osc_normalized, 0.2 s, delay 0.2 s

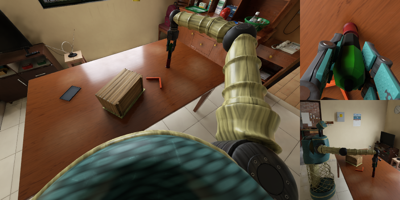R 952 -461 192, 0 0 -100, -75 -66 0, 31. Base. Head -17 54. Camera 120 -22 680, 56 -17 -81, -28 -96 0

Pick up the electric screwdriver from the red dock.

[-0.006, 0.003, 0.164, 0.000, 0.000, 0.000, 0.61, 0.000, 0.000, 0.000, 0.000, 0.000]
